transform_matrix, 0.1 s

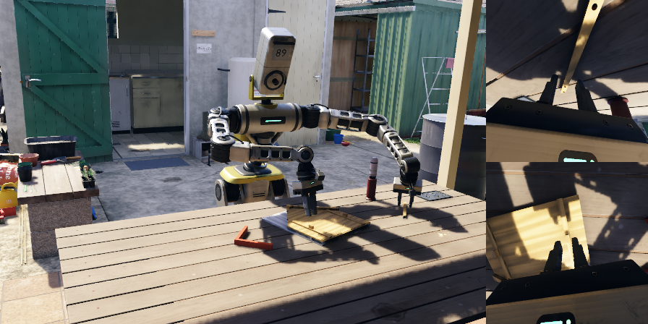R 493 -32 85, 25 7 -97, 28 -96 0, 20. L 392 509 20, -30 28 -91, -68 -73 0, 35. Base. Camera 1786 -891 666, -88 40 -25, 41 91 3
right matrix: 0.926 0.283 0.249 0.493 0.274 -0.959 0.070 -0.032 0.258 0.004 -0.966 0.085; gripper: 0.020
left matrix: 0.664 -0.683 -0.304 0.392 -0.622 -0.730 0.283 0.509 -0.415 0.001 -0.910 0.020; gripper: 0.035
base: 0.000 0.000 0.000

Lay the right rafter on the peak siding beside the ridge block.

right matrix: 0.926 0.284 0.249 0.493 0.275 -0.959 0.070 -0.032 0.259 0.004 -0.966 0.085
left matrix: 0.662 -0.683 -0.308 0.390 -0.619 -0.730 0.290 0.511 -0.423 -0.001 -0.906 0.015; gripper: 0.031
